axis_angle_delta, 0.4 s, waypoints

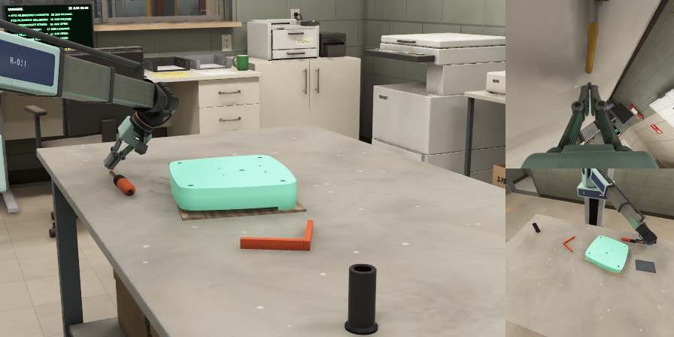R 496 654 35, -54 39 -75, -83 -10 54, 2. Base. Camera 43 -1250 473, 40 88 -23, 91 -42 -1

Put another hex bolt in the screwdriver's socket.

position: 0.0 -0.3 -0.7; rotation: 0.75 0.34 -0.56 0.4; gripper: 0.0
